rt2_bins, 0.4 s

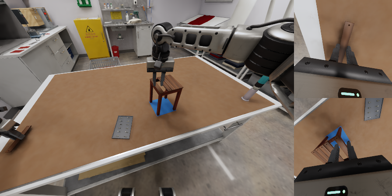R 522 -56 243, 0 0 -100, -3 100 -1, 25. L 348 673 27, 0 -1 -100, 13 -99 1, 22. Base. Head 0 44. Camera 122 0 528, 72 0 -70, 0 -100 0

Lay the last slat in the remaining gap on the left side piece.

0 128 128 128 128 128 128 197 128 128 159 128 128 128 210 128 128 128 128 128
